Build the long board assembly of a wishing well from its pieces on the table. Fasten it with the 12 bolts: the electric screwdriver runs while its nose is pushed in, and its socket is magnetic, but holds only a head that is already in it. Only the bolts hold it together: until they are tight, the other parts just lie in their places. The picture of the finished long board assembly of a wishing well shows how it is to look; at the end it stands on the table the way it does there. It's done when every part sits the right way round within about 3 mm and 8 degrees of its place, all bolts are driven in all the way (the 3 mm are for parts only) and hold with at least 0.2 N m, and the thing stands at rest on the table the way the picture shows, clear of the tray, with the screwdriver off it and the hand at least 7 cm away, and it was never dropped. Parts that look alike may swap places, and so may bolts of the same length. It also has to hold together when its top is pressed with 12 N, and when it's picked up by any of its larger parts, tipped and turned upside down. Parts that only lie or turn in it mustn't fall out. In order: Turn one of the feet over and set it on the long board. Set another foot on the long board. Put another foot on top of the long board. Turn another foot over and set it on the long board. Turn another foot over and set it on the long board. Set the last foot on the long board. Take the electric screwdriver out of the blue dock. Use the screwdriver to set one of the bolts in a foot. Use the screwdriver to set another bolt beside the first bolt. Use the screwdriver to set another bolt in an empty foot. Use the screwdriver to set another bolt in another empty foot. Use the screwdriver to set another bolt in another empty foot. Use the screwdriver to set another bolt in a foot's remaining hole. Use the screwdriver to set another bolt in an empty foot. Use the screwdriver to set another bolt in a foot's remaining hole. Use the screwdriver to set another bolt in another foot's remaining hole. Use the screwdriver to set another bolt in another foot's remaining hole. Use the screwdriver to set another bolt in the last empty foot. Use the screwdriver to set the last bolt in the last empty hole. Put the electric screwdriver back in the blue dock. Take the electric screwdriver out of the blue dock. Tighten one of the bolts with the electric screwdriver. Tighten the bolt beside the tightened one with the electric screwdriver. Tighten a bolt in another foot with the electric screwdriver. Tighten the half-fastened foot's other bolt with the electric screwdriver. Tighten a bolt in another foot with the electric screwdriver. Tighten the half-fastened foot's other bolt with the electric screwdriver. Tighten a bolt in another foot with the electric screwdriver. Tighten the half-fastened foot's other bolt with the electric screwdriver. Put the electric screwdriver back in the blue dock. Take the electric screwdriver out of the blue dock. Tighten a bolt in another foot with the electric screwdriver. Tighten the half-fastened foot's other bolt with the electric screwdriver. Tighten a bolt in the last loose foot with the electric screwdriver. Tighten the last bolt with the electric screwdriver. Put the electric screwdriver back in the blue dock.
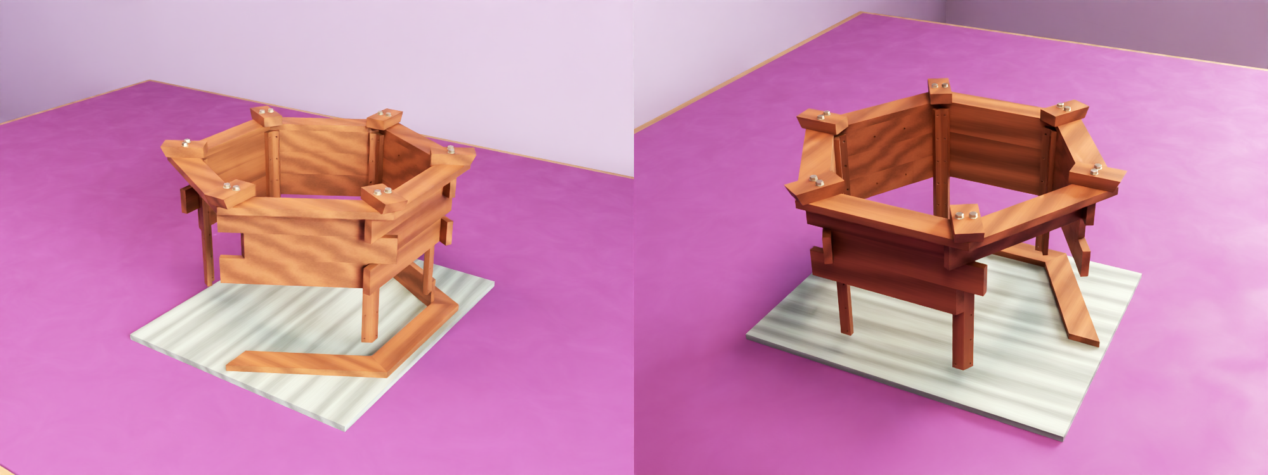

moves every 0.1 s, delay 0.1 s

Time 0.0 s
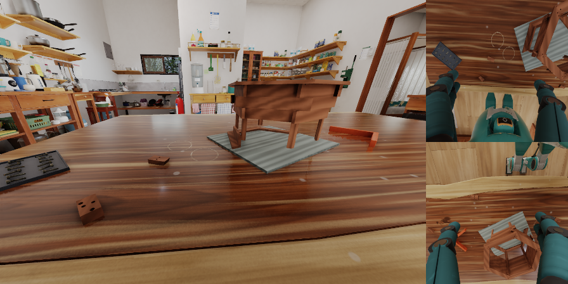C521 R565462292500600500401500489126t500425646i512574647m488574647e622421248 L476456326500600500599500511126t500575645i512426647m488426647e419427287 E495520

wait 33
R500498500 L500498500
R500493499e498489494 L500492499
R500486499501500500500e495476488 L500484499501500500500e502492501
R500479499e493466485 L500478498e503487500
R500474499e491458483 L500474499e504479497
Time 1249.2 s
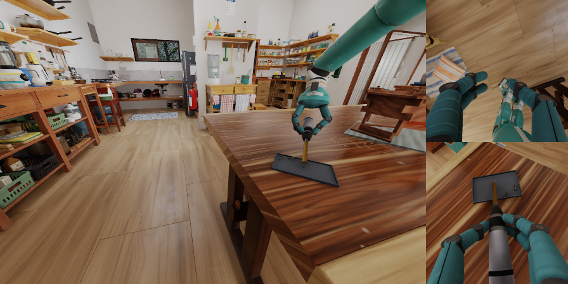C526 R577540361472579445416508553020t500481645i512517646m488518646e593458328 L351485189500600500520500598033t500526646i512476647m488476646e398447134 E456525

hold
hold
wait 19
Ri500482492
hold
hold
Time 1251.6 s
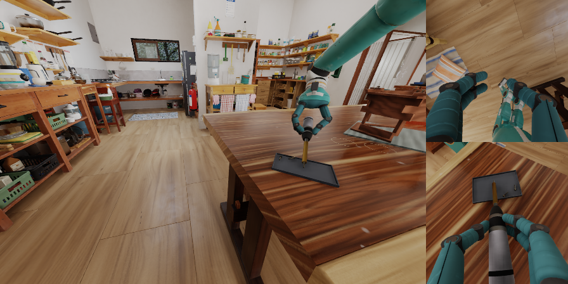C526 R577540361472579445416508553020t500481645i512517646m488518646e593458328 L351485189500600500520500598033t500526646i512476647m488476646e398447134 E456525

Rm500478491
Ri500482493
hold
hold
hold
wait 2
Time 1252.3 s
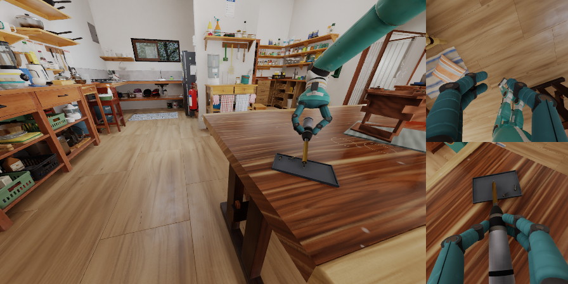C526 R577540361472579445416508553020t500481645i512517646m488518646e593458328 L351485189500600500520500598033t500526646i512476647m488476646e398447134 E456525

hold
hold
hold
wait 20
R500491500
R500480500
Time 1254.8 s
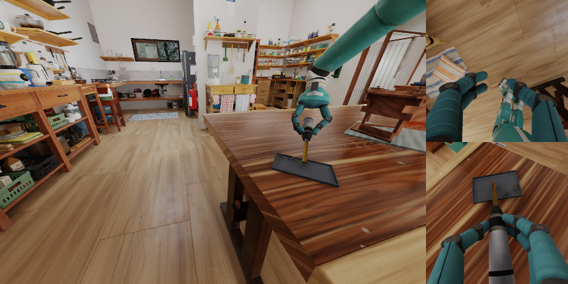C526 R577540361472579445416508553020t500481645i512517646m488518646e593458328 L351485189500600500520500598033t500526646i512476647m488476646e398447134 E456525

R500467500
R499459499
R500454499
R499452499499500500500m500477490
R500451500
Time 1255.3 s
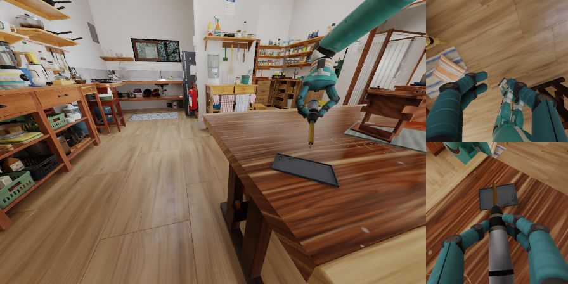C526 R577523361472579445416508553020t500481645i512517646m488518646e596448324 L351485189500600500520500598033t500526646i512476647m488476646e398447134 E456525

R500452501
R500458501
R500463501
R500469500
R500474499
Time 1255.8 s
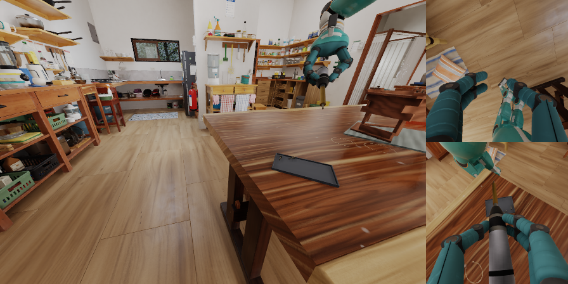C526 R577499361472578444416508554020t500481645i512517646m488518646e597441320 L351485189500600500520500598033t500526646i512476647m488476646e398447134 E456525

R500483499
hold
hold
hold
hold
hold
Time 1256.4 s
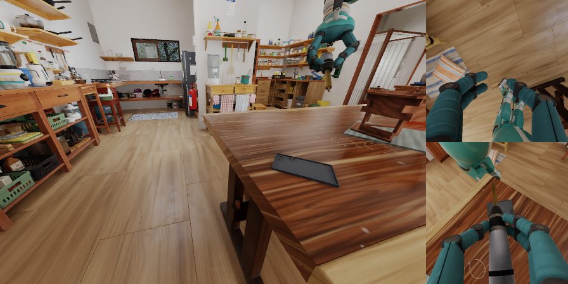C526 R577491361472578444416508553020t500481645i512517646m488518646e597440319 L351485189500600500520500598033t500526646i512476647m488476646e398447134 E456525

B500499498
B500494490
B500488480
R502500502 B500482469
B500477460
B499473453
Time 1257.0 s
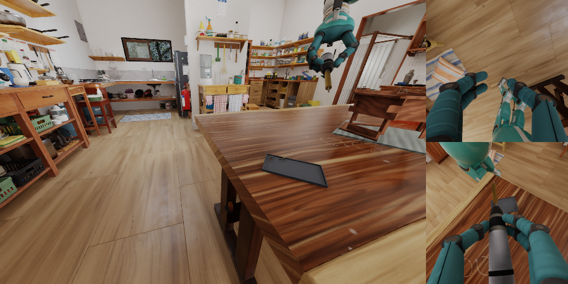C526 R577491361473578444416509553020t500481645i512517646m488518646e598440319 L351486189501600500520500598033t500526646i512476647m488476646e398447134 E456525

B499470447
B498467442
B498465440
B499465439
B499466439
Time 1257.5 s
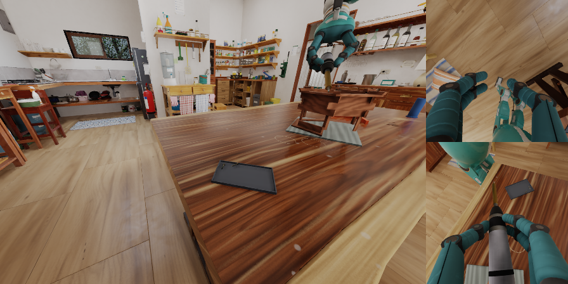C526 R577491361472578444416508554020t500481645i512517646m488518646e597440319 L351485189501600500520500598033t500526646i512476647m488476646e398447134 E456525

B499468443
B499470448
B499474455
B499479463
B499485472
